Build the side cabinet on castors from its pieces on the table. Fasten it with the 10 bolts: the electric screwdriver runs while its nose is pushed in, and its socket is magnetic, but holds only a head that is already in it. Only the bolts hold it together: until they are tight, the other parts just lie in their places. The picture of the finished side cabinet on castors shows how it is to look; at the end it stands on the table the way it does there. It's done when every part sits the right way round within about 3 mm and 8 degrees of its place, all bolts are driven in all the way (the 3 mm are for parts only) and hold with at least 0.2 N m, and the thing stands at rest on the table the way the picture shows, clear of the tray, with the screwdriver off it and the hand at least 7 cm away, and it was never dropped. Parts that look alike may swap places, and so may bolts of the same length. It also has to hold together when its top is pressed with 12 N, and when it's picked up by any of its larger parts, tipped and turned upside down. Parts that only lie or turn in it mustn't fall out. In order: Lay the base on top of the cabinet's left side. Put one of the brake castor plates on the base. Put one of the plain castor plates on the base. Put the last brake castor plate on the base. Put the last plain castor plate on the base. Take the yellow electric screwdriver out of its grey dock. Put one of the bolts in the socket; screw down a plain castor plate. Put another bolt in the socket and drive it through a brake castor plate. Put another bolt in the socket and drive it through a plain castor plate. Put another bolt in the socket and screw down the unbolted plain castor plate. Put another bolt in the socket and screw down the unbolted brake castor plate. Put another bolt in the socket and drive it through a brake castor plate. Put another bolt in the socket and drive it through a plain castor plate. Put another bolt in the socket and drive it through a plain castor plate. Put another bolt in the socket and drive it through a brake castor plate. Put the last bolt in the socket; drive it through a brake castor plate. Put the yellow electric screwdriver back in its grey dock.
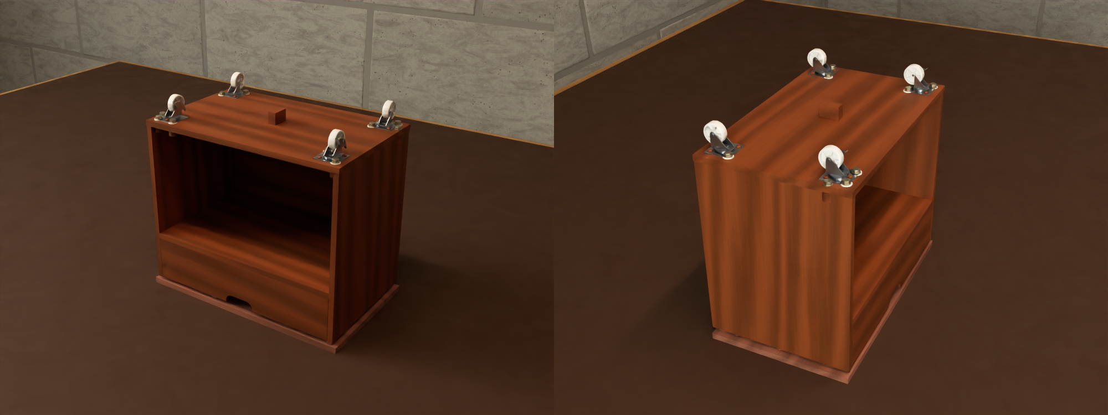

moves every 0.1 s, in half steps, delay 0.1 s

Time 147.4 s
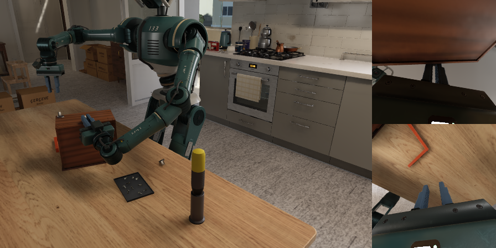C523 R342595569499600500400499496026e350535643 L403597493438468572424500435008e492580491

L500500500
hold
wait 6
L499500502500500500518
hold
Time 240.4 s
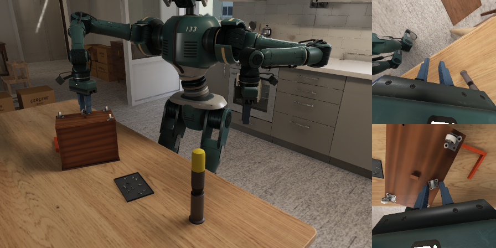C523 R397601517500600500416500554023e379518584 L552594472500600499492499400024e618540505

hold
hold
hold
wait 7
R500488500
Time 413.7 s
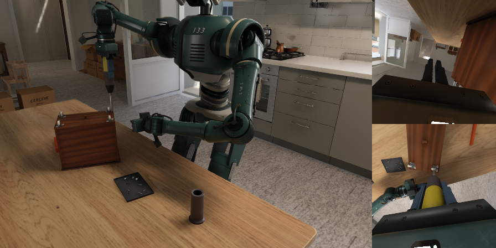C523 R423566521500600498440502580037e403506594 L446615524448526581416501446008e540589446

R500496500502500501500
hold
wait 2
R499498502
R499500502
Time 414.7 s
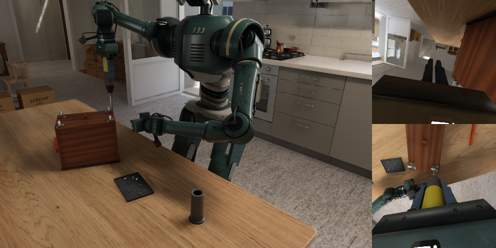C523 R423566521499600498440501580037e403506594 L446615525448526581416501446008e540589446

hold
hold
hold
hold
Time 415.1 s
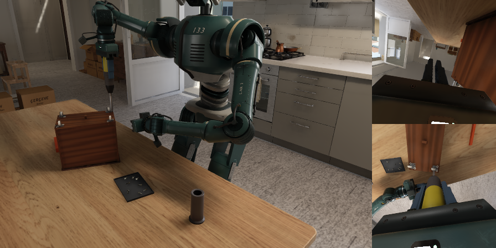C523 R423566521499600499440501580037e403506594 L446615525448526581416501446008e540589446

hold
hold
hold
hold
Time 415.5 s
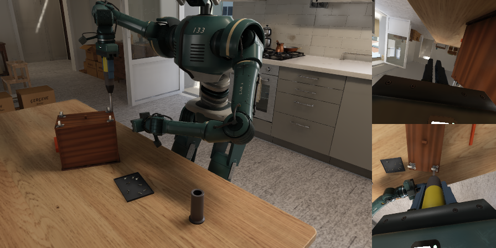C523 R423566521499600498440501580037e403506594 L446615525448526581416501446008e540589446

hold
hold
hold
hold
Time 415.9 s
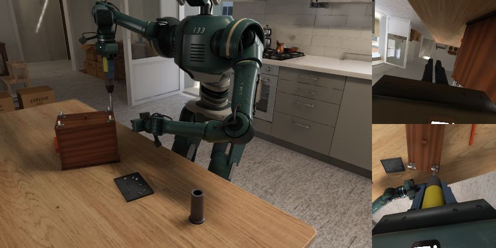C523 R423566521499600498440501580037e403506594 L446615525448526581416501446008e540589446

hold
hold
hold
hold
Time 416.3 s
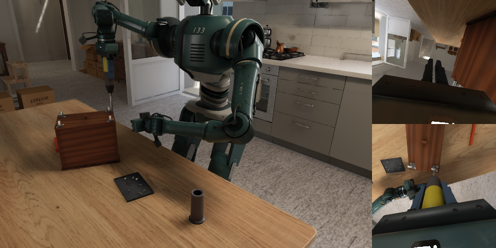C523 R423566521499600498440501580037e403506594 L446615525448526581416501446008e540589446

hold
hold
hold
hold
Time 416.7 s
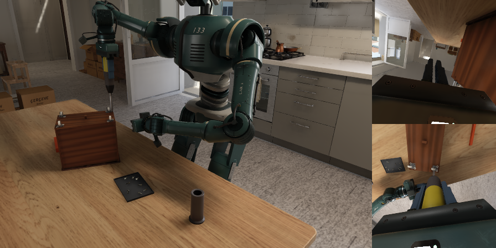C523 R423566521499600498440501580037e403506594 L446615525448526581416501446008e540589446

hold
hold
hold
hold
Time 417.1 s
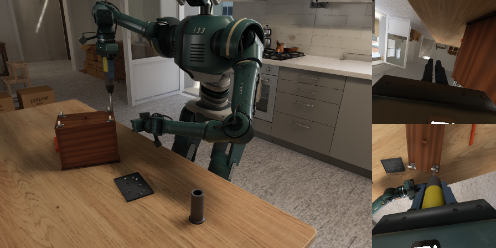C523 R423566521499600498440501580037e403506594 L446615525448526581416501446008e540589446

hold
hold
hold
hold
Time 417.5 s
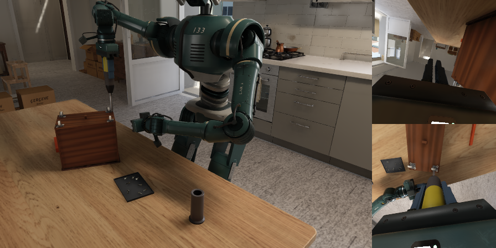C523 R423566521499600498440501580037e403506594 L446615525448526581416501446008e540589446

hold
hold
hold
hold
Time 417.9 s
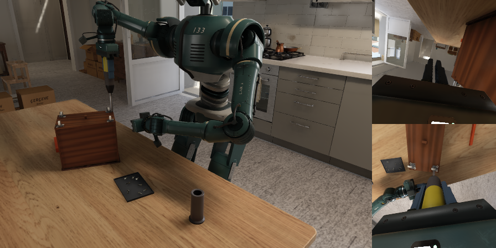C523 R423566521499600498440501580037e403506594 L446615525448526581416501446008e540589446

hold
hold
L498498499497500503492
L493490496490500511500
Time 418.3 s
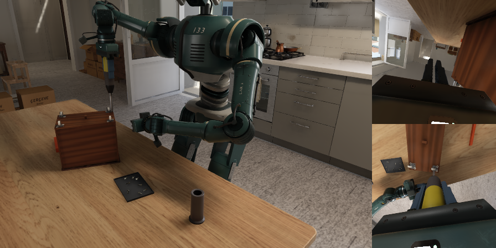C523 R423566521499600498440501580037e403506594 L446615525448526581416500446008e540589446

L484480492482502523500
L475466487470504539500
L467456485459504547500
L464456482453504552500
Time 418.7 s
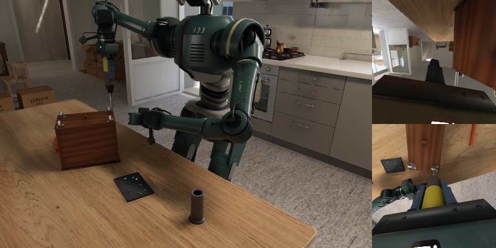C523 R423566521499600498440501580037e403506594 L442610522443529577418472450000e538586444

L463454484451506551500
L464452482448508550500
L465452480446508549500
L463454479446508547500
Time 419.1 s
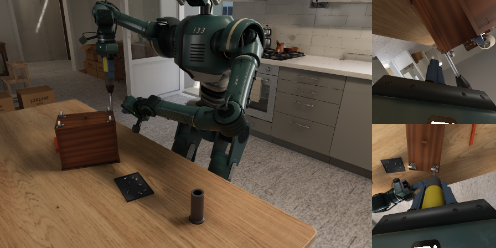C523 R423566521499600498440501580037e403506594 L434599518435533568436427474000e532578438

L462460481446508543500
L462474481447508539500
L466492482455508534500
L478510489472506522500
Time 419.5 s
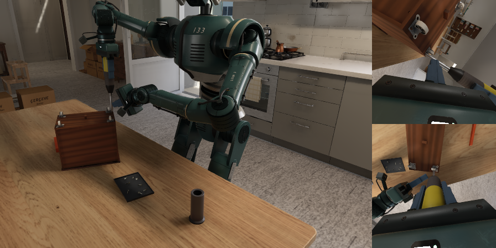C523 R423566521499600498440501580037e403506594 L425592514428536559463408512000e526573437

L493522496486504510500
L499524497495500503500
L501520498
L501510498
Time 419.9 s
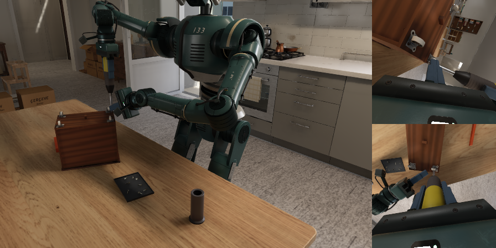C523 R423566521499600498440501580037e403506594 L424596513426537557470407522000e525573438

L501504498500500500500
hold
hold
hold
